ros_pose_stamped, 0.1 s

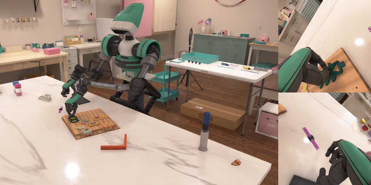R 492 -188 59, -3 0 -100, 97 -25 -3, 20, tips 17 22 107, 17 71 108, 7 44 75, -10 40 66, -21 39 60. L 634 64 43, 9 18 -98, -96 27 -4, 0, tips 15 -41 122, 17 -53 124, 7 -44 64, -10 -42 57, -22 -41 52. Base. Camera 1408 1346 713, -70 -63 -34, -68 74 2
right_pose: {position: {x: 0.4917, y: -0.1881, z: 0.0591}, orientation: {x: -0.792, y: -0.611, z: 0.014, w: 0.009}}
right_gripper: {position: 0.0205}
right_thumb: {thumb_x: 0.0169, thumb_y: 0.0220, thumb_z: 0.1066}
right_index: {index_x: 0.0168, index_y: 0.0713, index_z: 0.1078}
right_middle: {middle_x: 0.0066, middle_y: 0.0437, middle_z: 0.0747}
right_ring: {ring_x: -0.0096, ring_y: 0.0401, ring_z: 0.0660}
right_little: {little_x: -0.0215, little_y: 0.0387, little_z: 0.0598}
left_pose: {position: {x: 0.6343, y: 0.0645, z: 0.0432}, orientation: {x: -0.605, y: 0.790, z: 0.043, w: 0.091}}
left_gripper: {position: 0.0000}
left_thumb: {thumb_x: 0.0152, thumb_y: -0.0406, thumb_z: 0.1225}
left_index: {index_x: 0.0170, index_y: -0.0532, index_z: 0.1237}
left_middle: {middle_x: 0.0066, middle_y: -0.0443, middle_z: 0.0641}
left_ring: {ring_x: -0.0099, ring_y: -0.0425, ring_z: 0.0569}
left_little: {little_x: -0.0222, little_y: -0.0412, little_z: 0.0518}
base: {forward: 0.0000, left: 0.0000, turn_left: 0.000}

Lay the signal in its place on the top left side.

right_pose: {position: {x: 0.4926, y: -0.1881, z: 0.0587}, orientation: {x: -0.792, y: -0.611, z: 0.014, w: 0.010}}
right_gripper: {position: 0.0206}
right_thumb: {thumb_x: 0.0161, thumb_y: 0.0221, thumb_z: 0.1067}
right_index: {index_x: 0.0171, index_y: 0.0718, index_z: 0.1078}
right_middle: {middle_x: 0.0066, middle_y: 0.0437, middle_z: 0.0741}
right_ring: {ring_x: -0.0098, ring_y: 0.0401, ring_z: 0.0657}
right_little: {little_x: -0.0212, little_y: 0.0390, little_z: 0.0594}
left_pose: {position: {x: 0.6335, y: 0.0638, z: 0.0383}, orientation: {x: -0.604, y: 0.790, z: 0.045, w: 0.090}}
left_gripper: {position: 0.0094}
left_thumb: {thumb_x: 0.0147, thumb_y: -0.0284, thumb_z: 0.1246}
left_index: {index_x: 0.0150, index_y: -0.0654, index_z: 0.1258}
left_middle: {middle_x: 0.0061, middle_y: -0.0424, middle_z: 0.0723}
left_ring: {ring_x: -0.0099, ring_y: -0.0397, ring_z: 0.0646}
left_little: {little_x: -0.0207, little_y: -0.0386, little_z: 0.0584}
base: {forward: 0.0000, left: -0.0001, turn_left: 0.000}
